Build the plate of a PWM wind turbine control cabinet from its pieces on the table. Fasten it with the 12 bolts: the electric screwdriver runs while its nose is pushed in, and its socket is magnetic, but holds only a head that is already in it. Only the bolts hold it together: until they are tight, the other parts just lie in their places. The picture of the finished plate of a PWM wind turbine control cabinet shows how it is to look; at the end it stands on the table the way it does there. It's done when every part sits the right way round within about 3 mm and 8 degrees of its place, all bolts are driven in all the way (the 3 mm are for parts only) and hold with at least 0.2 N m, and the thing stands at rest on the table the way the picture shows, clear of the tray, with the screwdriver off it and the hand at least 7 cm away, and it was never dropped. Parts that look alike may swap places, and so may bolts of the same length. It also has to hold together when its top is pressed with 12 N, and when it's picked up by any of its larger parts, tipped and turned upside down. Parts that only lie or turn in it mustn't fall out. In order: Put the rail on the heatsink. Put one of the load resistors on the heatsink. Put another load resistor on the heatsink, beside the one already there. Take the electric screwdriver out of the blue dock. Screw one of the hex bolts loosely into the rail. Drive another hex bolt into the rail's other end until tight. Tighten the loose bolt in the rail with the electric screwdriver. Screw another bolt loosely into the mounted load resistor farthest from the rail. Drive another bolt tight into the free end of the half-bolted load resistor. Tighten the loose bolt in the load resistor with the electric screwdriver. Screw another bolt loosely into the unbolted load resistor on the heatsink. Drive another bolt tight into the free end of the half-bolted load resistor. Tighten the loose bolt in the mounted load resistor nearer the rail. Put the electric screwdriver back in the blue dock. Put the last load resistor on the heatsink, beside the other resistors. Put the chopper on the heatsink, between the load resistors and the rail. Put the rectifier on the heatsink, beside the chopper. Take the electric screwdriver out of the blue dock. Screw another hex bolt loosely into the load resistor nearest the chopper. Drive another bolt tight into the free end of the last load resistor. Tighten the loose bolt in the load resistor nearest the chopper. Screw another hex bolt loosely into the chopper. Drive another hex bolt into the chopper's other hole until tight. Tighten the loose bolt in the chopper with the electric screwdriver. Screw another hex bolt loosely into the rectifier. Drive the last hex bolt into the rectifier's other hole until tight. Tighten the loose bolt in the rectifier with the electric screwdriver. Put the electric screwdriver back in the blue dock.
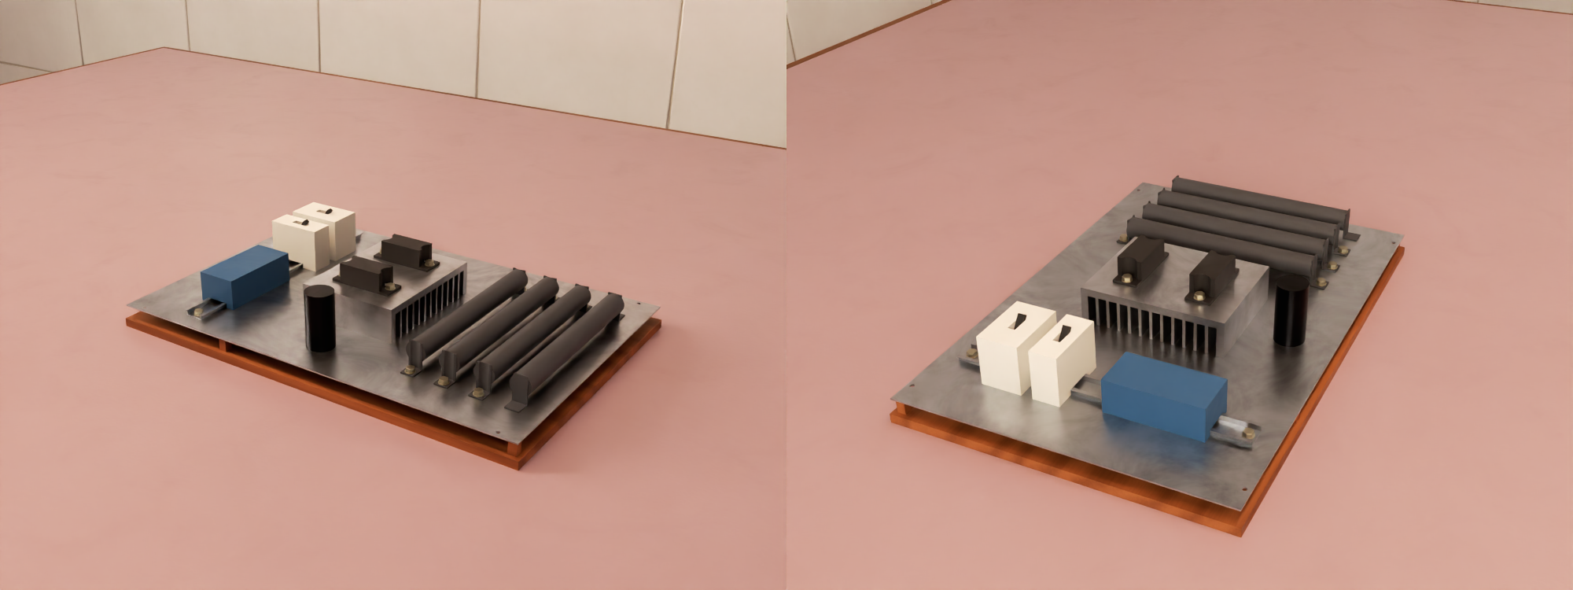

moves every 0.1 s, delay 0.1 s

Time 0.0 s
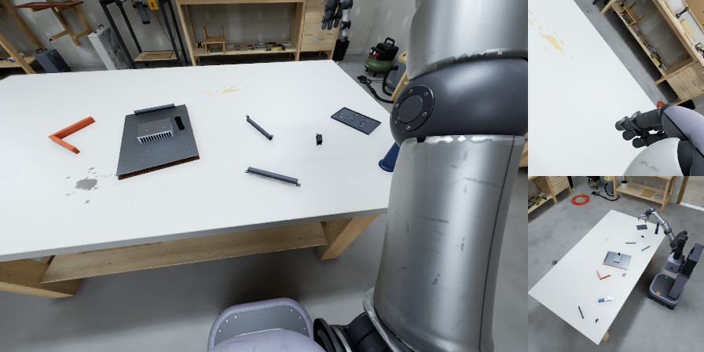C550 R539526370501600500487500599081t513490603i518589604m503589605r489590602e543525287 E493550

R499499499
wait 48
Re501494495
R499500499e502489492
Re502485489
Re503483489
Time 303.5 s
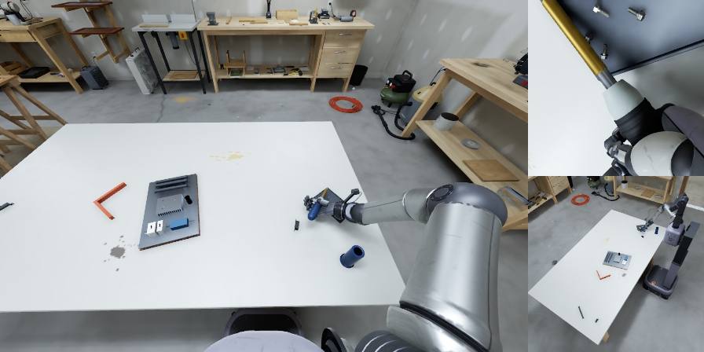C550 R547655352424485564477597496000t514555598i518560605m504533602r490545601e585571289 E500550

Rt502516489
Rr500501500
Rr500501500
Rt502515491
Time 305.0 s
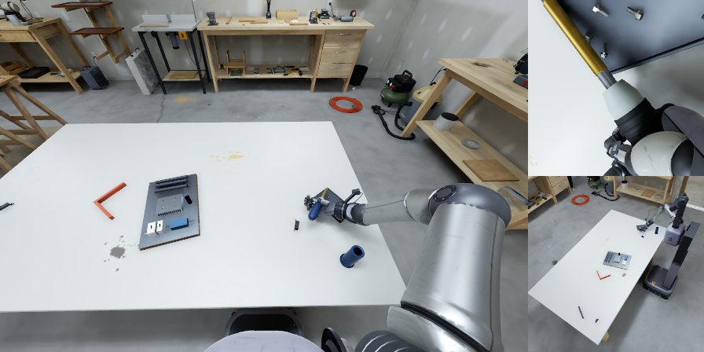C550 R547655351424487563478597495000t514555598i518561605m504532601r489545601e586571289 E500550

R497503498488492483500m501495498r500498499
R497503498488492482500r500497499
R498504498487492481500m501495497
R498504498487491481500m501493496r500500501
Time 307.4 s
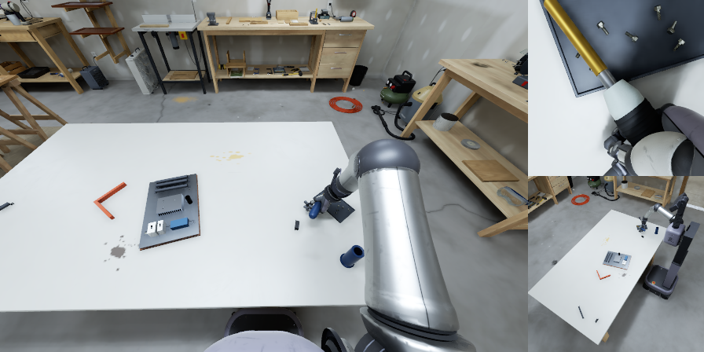C550 R546662350421549538535586462000t514555598i518560604m504532601r490545602e551559303 E500550

R500494503512507515500m501495497r500499499
R500494502511506515500i500493499r500497498
R499495501508504511500r500497499
R498497499505502507500
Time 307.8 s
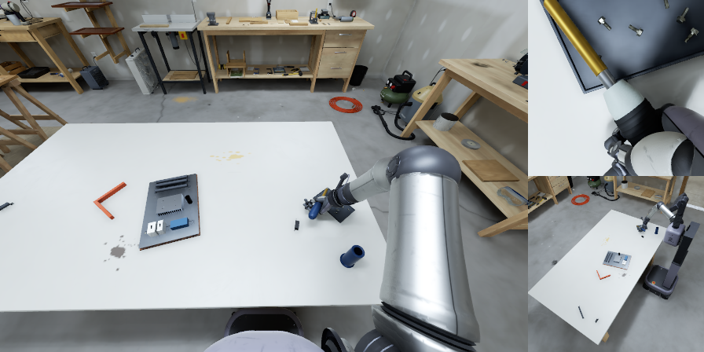C550 R546660351418530549518594471000t514555598i518560605m504532601r490544600e565559299 E500550

R497497499504502506500
R498496499504503507500r500502501
R501496500504502506500
R502497501
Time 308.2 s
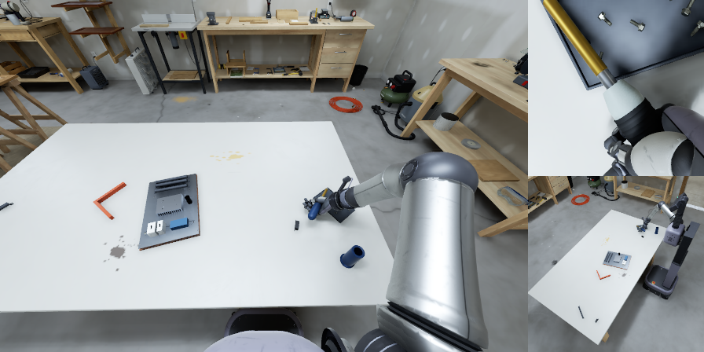C550 R545659351418522553510596475000t514555598i518560605m504532601r490544601e571561297 E500550

R502498501r500499499
R501499501500500500500
R501499501t503514491r500498499
hold
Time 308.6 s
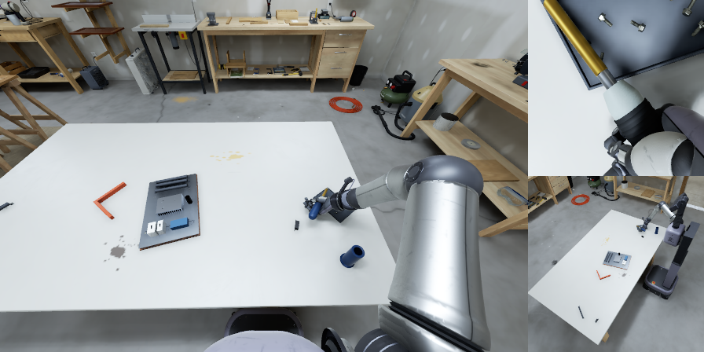C550 R546659351418519554507597477000t514555598i518560605m504532601r490544600e573562296 E500550

hold
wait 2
R500499500r500501500
R498499499
R497499499501500502500
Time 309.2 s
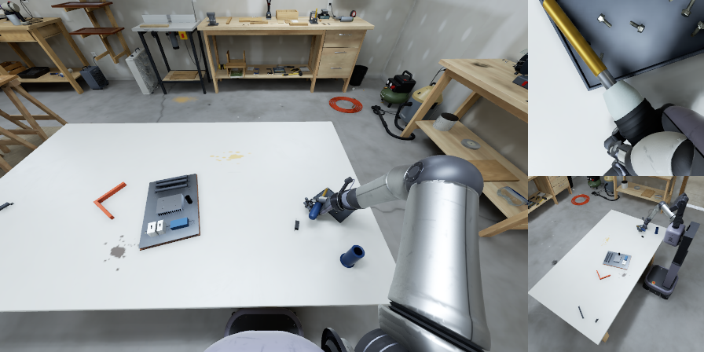C550 R546659352418519554507597477000t514555598i518560605m504532601r490544600e573562296 E500550

R498497499505503507500r500499500
R500496499507504510500
R502495501506504509500
R502496501
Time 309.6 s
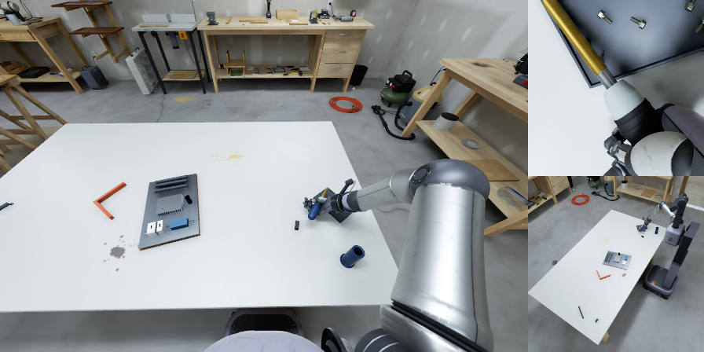C550 R546658351418512556501598480000t514555598i518560605m504532601r490544600e576564294 E500550

R501498501r500501500
hold
hold
Rr500499500
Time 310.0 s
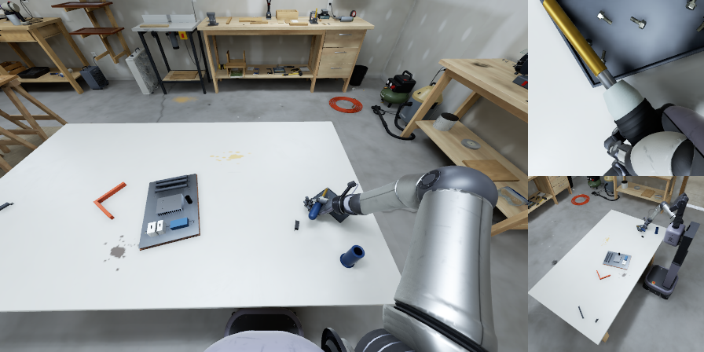C550 R546657352419506558496599484000t514555598i518560605m504532601r490545600e579565293 E500550

hold
R500499501
hold
R499499500
R498499499r500501500
R497498498502501503500
R498496499505503509500
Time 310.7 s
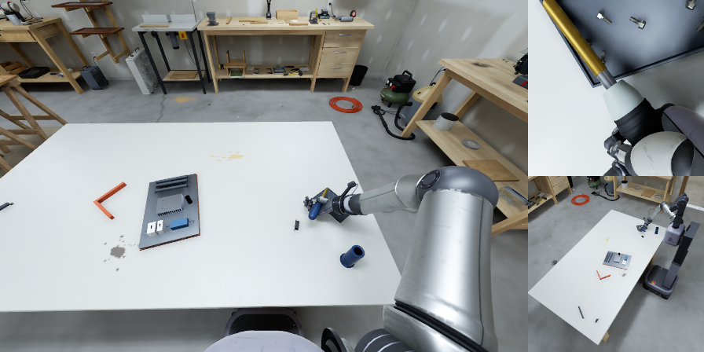C550 R546657352419506559496599484000t514555598i518560605m504532601r490544601e579565293 E500550

R500495499506504510500r500498499
R503496501
R503497501
Ri499492498
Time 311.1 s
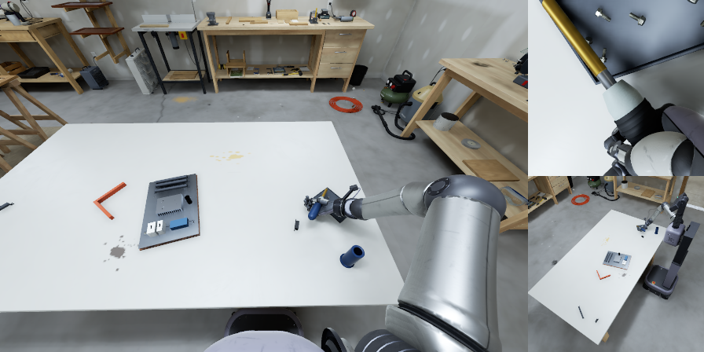C550 R546656352421496562486599490000t514555598i518560605m504532601r490543600e583568291 E500550

Rr500500501
R501499501500500500500r500501501
Rt502514492
Ri500493499r500502501
Rt503514491
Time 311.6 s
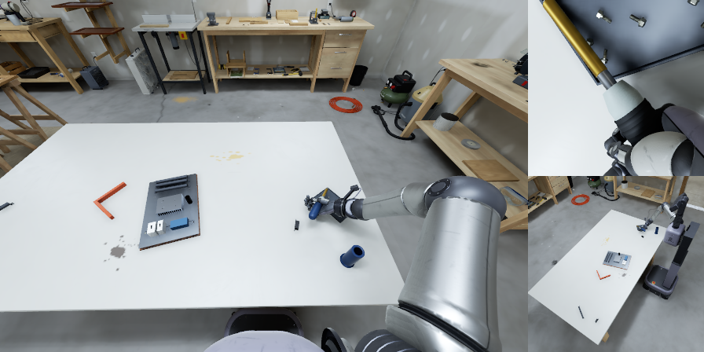C550 R547656352422495562486598490000t514554599i517560604m504532601r489544601e583569291 E500550

R499499500t503517489
R498499499r500499499
R496499498501500501500t502514491
R497498498504502506500
R499496499507504510500r500498499
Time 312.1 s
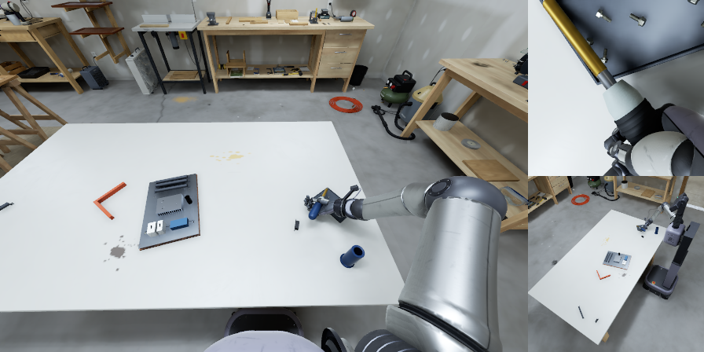C550 R547656352422494562485598490000t514555598i518560604m504532601r489545601e583569290 E500550

R502496500506504510500t503514491
R503496501
R502498501r500500501
Rr500501501
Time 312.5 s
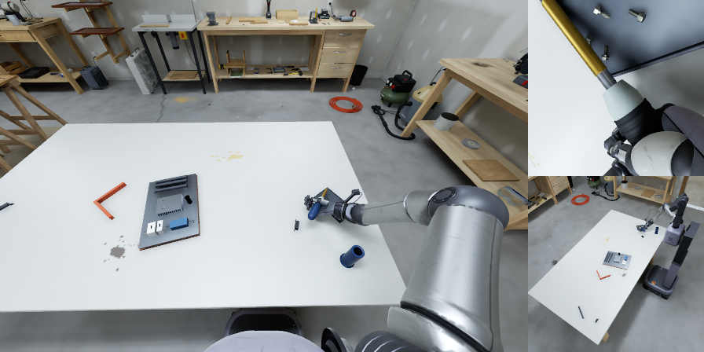C550 R547655352425483564476597497000t514555598i518560604m504532601r489543600e586573288 E500550

Rr500502501
Rr500502501
Rm501496498r500501500
Rr500499499
hold
Rm501495497r501498499
R498499499
R497498497
hold
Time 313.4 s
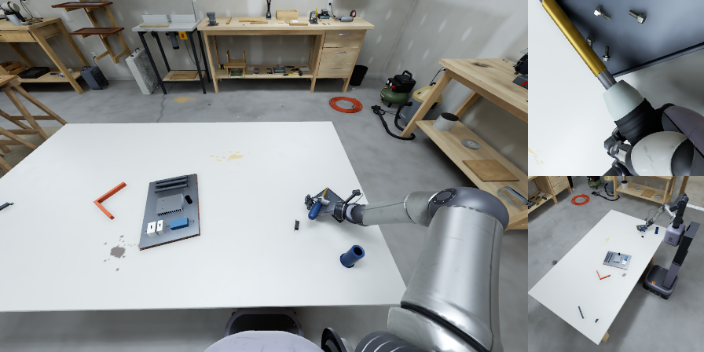C550 R547655352426482565475597498000t514555598i518560604m504532601r490544600e587573288 E500550

R498497497499499499500
R498497497498498496500
R497498497495496493500
R497500497492494488500
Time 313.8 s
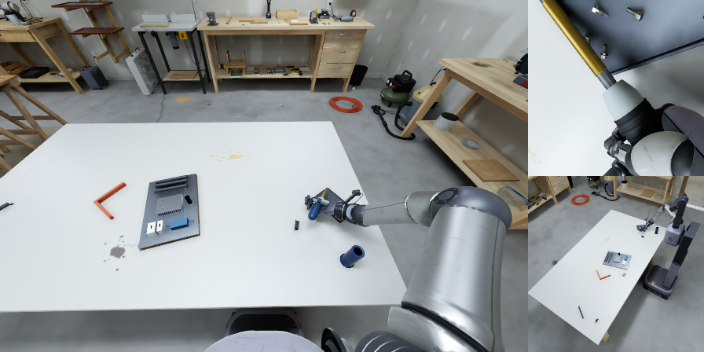C550 R547655351425483564476597497000t514555598i518560604m504532601r490543600e587572288 E500550

R497502497489493485500
R497503498488492482500
R497503498487492482500
R498503498487492481500
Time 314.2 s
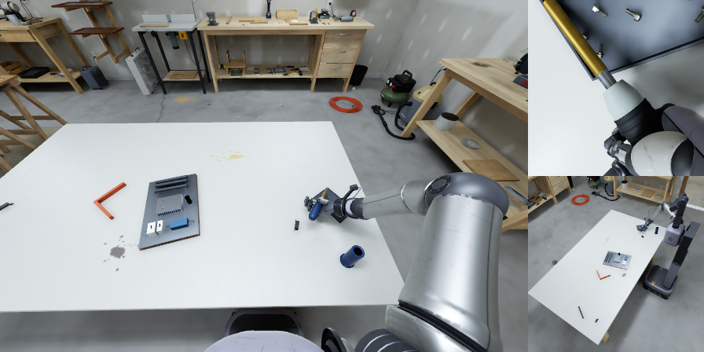C550 R546656350420500559490598486000t514555598i518560604m504532601r490543600e581566291 E500550

R498503498487491481500
R499503498487491481500
R499503498488491481500
R499504497488491481500
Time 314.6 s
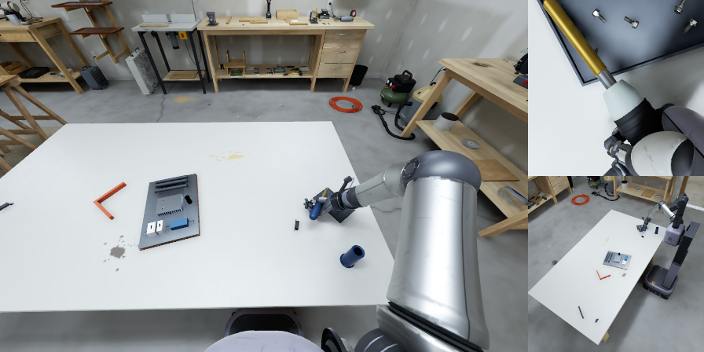C550 R545658350417525550511595472000t514555598i518560604m504532601r490543600e569559297 E500550

R499504497487491481500
R499504497487492481500
R500503497488492482500
R500502498490493485500
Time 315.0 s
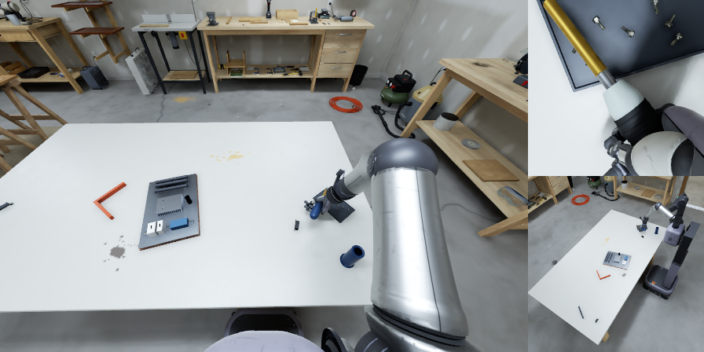C550 R545661349420547537533586461000t514555598i518560604m504532601r490543600e554557301 E500550

R500501499492495488500
R499502500
R499502502
R501502502
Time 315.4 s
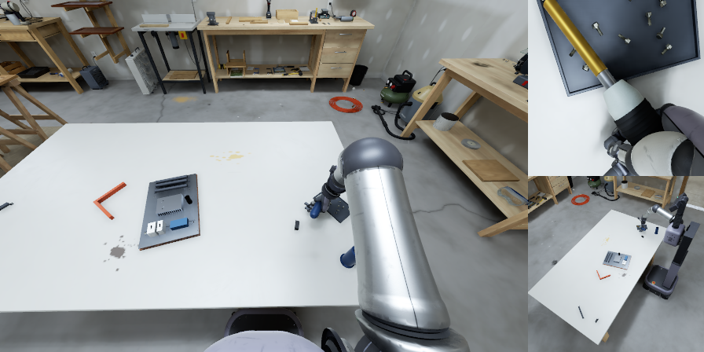C550 R546662348425561526547576456000t514555598i518560604m504532601r490543600e545559303 E500550

R502500503
hold
Rr499500501
hold
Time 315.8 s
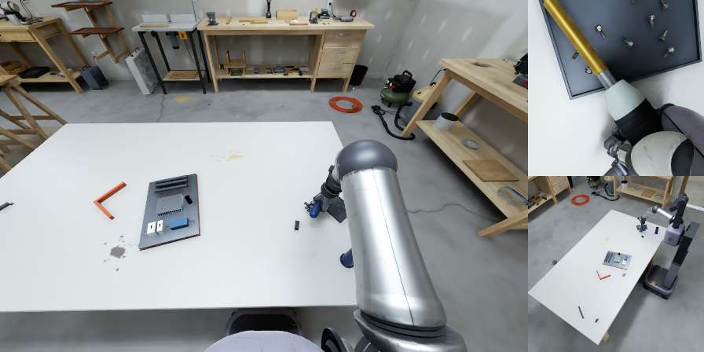C550 R546663349426562526548576455000t514555598i518560604m504532601r490543600e544560304 E500550

Rr500501501
Rr500504501
hold
Rm501496498r500501500
R500499500r500497499
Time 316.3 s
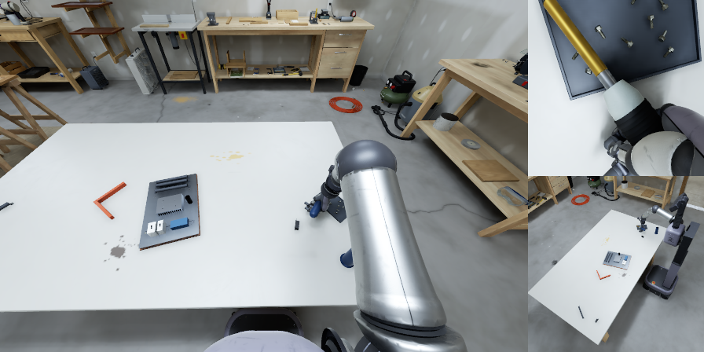C550 R546663349426562526548575455000t514555598i518560604m504532601r490547602e544560304 E500550

R498499499
R496499498503501503500
R496498499507503507500m501495497r500502501e523493497
R498497500509504509500r500503501
R500497501507503507500i499492498
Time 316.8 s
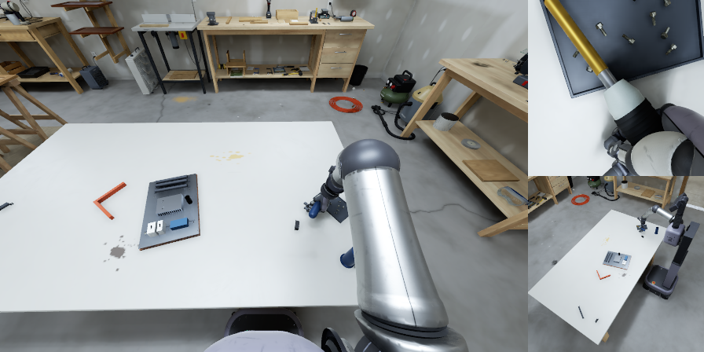C550 R546663349425560529545578457000t514555598i518560604m504532602r490544601e546559303 E500550

R502498501m501496498r500499499
Rr500497499
Ri499493499
R500499500500500500500m501495497
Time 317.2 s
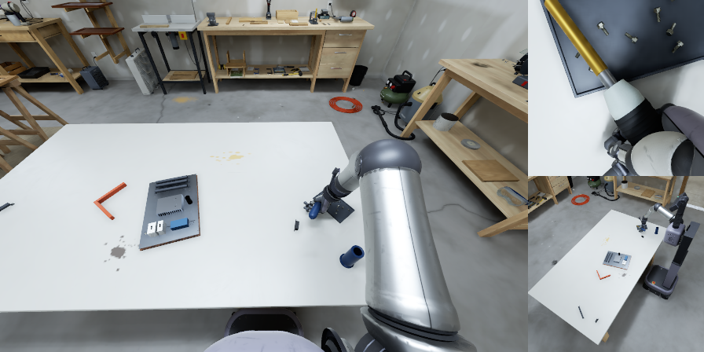C550 R546663350422553534539583461000t514555598i517560604m504532602r490545601e552559302 E500550

Rr500502501
Rr500503501
Ri500492498
Rr500500499
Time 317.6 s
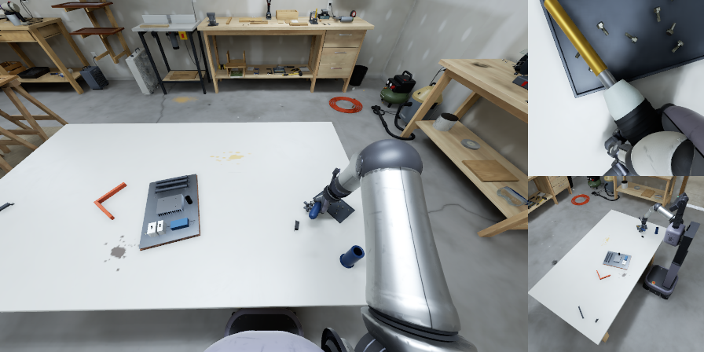C550 R546663350422553535539583461000t514555598i517560605m504532602r490547602e552559302 E500550

R499499499r500497499
R497498498m501496498
R497497498503502504500
R497496499507504509500m501495497r500502501
R499496501507504510500r500503501
R502497502505503507500
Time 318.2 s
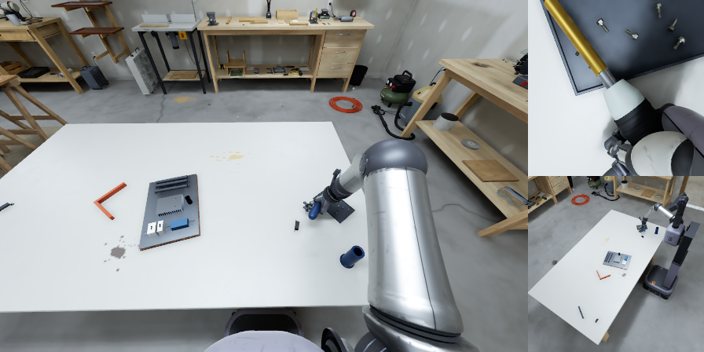C550 R545663349421549538535586462000t514555598i517560604m504532602r490544601e555558301 E500550

R502497502r500499500
R501498501m501496497r500497499
Rr500498499
Rr500502500
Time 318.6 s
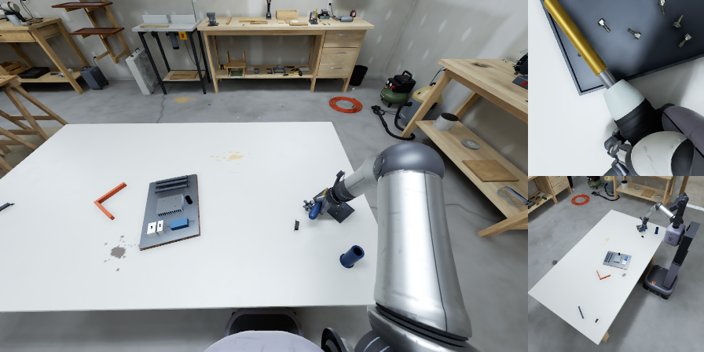C550 R546662350419542542528589465000t514555598i517560604m504532601r489545602e560559301 E500550

Rr500503501
Rr500501501
Rm500497499r501497499
hold
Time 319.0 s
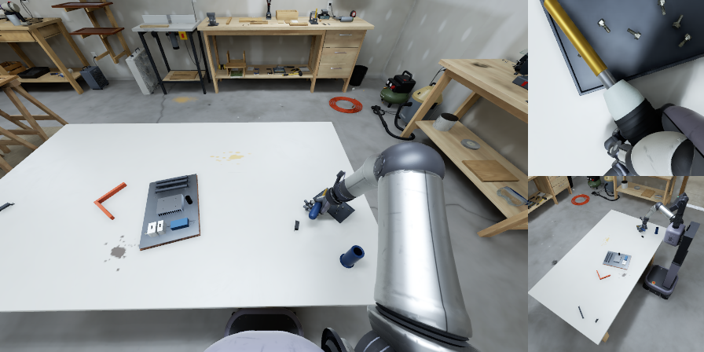C550 R546662351419542542528589465000t514555598i517560604m504531601r489547602e560559301 E500550

R498499499r500500499
R497499498501500501500r499502501
R497498498505502506500r499501501
R498496499507504510500
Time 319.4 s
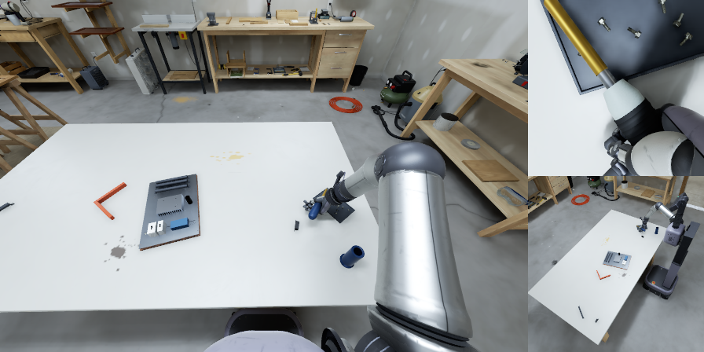C550 R545662350419541542528590466000t514555598i517560604m504532602r490546601e560559300 E500550

R501496500506504508500
R502497501r500502500
hold
Rr500501500
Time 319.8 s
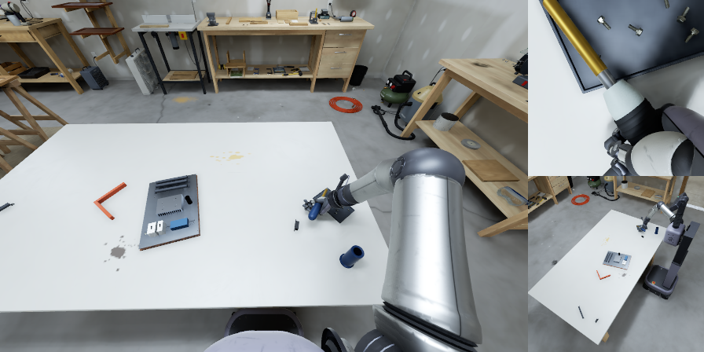C550 R545661351418531548519594471000t514555598i517560604m504532602r489547602e566560298 E500550

Rr501496499
R500499500500500500500
Rr500498499
Rm501495497r500503501
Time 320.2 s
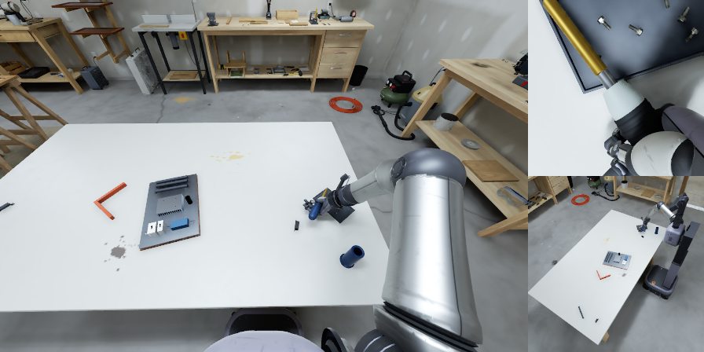C550 R546661351418531548518594471000t514555598i517560604m504532602r490544601e567560298 E500550

hold
Rr500501501
Rm501495497r500498499
R500498499
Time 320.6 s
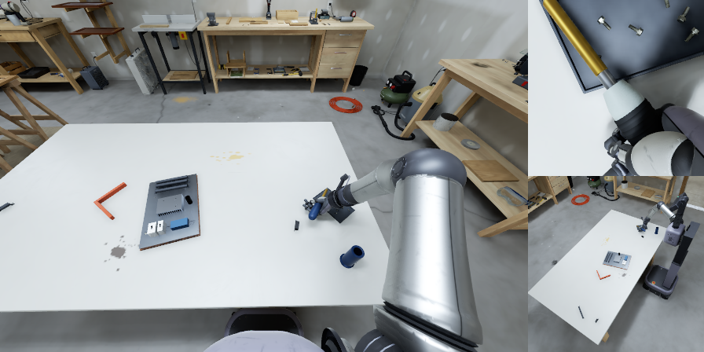C550 R546661351418531548518594471000t514555598i517560604m504532602r490547602e567560298 E500550

R499496498r500499500
R499493496
R498488495m501495497
R498483493r500502500
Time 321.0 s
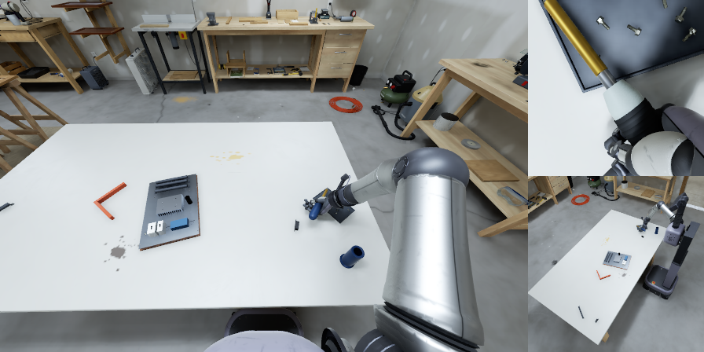C550 R546660350418531548518594471000t514555598i517560604m504532601r490545602e567559298 E500550

R497482493
R498484494
R498489496m501496498r500496499
R499492497r500496499
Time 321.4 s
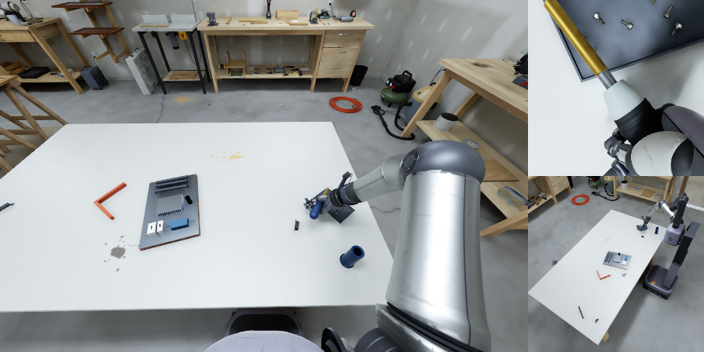C550 R545655349418531548518594471000t514555598i517560604m504531601r490547602e567555296 E500550

R499490499498503500500
R500485500496507501500m501495496r500503501
R501482501493512502500m501494496r500505502
R503480502491516504500r500504501
